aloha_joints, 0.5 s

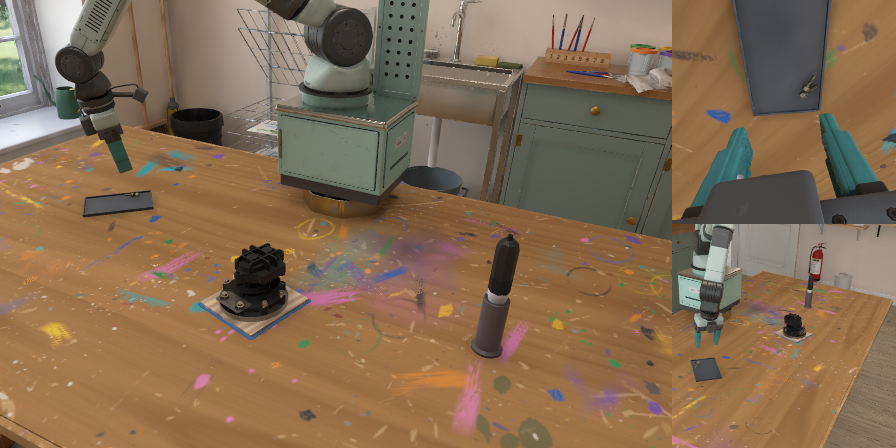R joints 41 53 -18 96 14 45 -28, 268 -422 110, -18 10 -98, -60 -80 3, 61. Camera 1057 463 545, -80 -37 -47, -43 90 3
[0.708, 0.922, -0.321, 1.674, 0.240, 0.779, -0.481, 0.65]

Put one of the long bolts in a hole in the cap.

[0.619, 0.889, -0.336, 1.823, 0.099, 0.530, -0.614, 0.22]
